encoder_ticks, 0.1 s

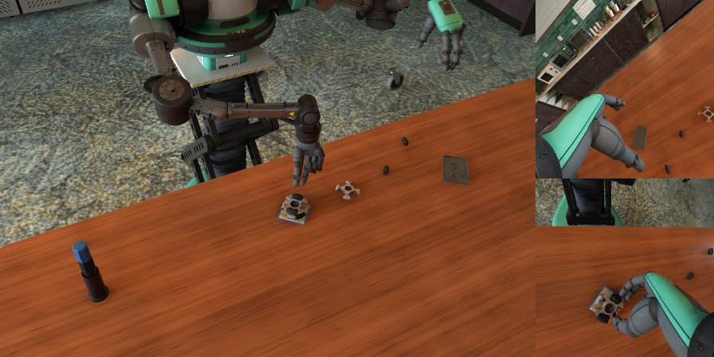R joints 74 13 -85 82 69 -84 -66, 472 16 853, 45 -38 -81, -55 59 -59, 40, tips 15 19 124, 24 74 125, 7 75 125, -10 40 66, -21 39 60. L joints 40 61 6 111 63 -102 16, 463 401 1142, 0 0 -100, -100 0 0, 96, tips 15 12 123, 24 -105 124, 6 -106 125, -10 -40 67, -21 -39 61. Torso joints 278. Base. Camera 1290 -500 1810, -63 33 -70, 44 90 2
2889,2192,1086,2983,2832,1088,1293,40,15,19,124,24,74,125,7,75,125,-10,40,66,-21,39,60,2498,2744,2113,3310,2770,887,2227,96,15,12,123,24,-105,124,6,-106,125,-10,-40,67,-21,-39,61,278,0,0,2048

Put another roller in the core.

2888,2192,1086,2983,2832,1088,1293,40,15,19,124,24,75,125,7,75,125,-10,40,66,-21,39,60,2489,2748,2115,3313,2770,891,2234,96,15,12,123,23,-106,124,6,-105,125,-10,-40,66,-21,-39,60,278,0,0,2048
